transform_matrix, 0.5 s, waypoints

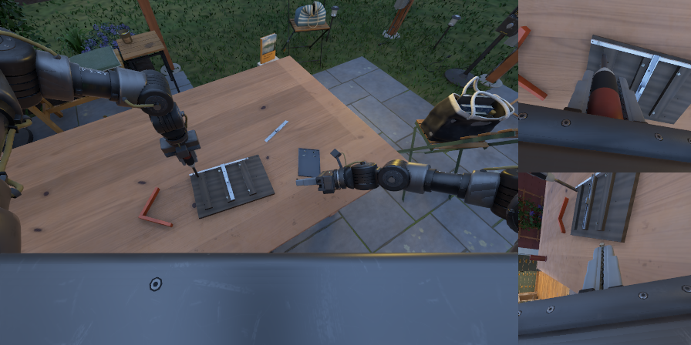R 443 -148 113, 14 86 -48, 59 -47 -66, 2. L 516 251 149, 1 1 -100, 34 -94 -1, 32. Base. Head 0 60. Camera 116 -1 750, 50 0 -87, 0 -100 0
right matrix: 0.797 0.586 0.145 0.443 0.189 -0.469 0.863 -0.148 0.574 -0.660 -0.485 0.113; gripper: 0.002
left matrix: 0.940 0.342 0.005 0.516 0.342 -0.940 0.013 0.251 0.010 -0.011 -1.000 0.149; gripper: 0.032
base: 0.000 0.000 0.000
head: -0.002 1.048

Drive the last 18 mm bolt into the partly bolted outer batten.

right matrix: 0.365 0.917 0.162 0.419 0.179 -0.239 0.954 -0.140 0.914 -0.320 -0.251 0.129; gripper: 0.000
left matrix: 0.939 0.343 0.004 0.515 0.343 -0.939 0.007 0.251 0.006 -0.005 -1.000 0.145; gripper: 0.010
head: 0.001 1.046
